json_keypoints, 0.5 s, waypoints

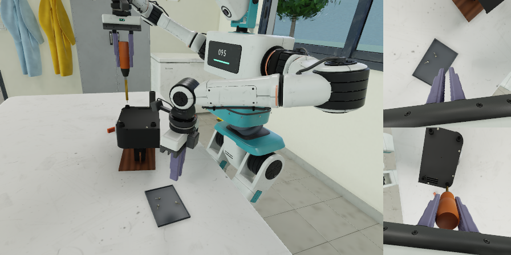R 468 -180 1109, 0 0 -100, 97 -26 0, 36. L 434 229 860, -2 -17 -98, -79 -60 12, 11. Base. Camera 676 717 1257, -46 -79 -41, -88 48 6
{"right": {"points": [468.7, -180.5, 1228.6, 441.0, -172.7, 1108.7, 495.6, -187.2, 1108.5]}, "left": {"points": [436.3, 250.0, 978.2, 421.5, 219.9, 861.9, 446.2, 238.7, 858.1]}, "base": [0.0, 0.0, 0.000]}

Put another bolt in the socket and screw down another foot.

{"right": {"points": [468.3, -180.1, 1230.4, 458.3, -176.9, 1110.4, 478.0, -182.2, 1110.3]}, "left": {"points": [432.2, 254.4, 919.3, 418.1, 246.5, 799.4, 440.4, 267.6, 799.3]}}
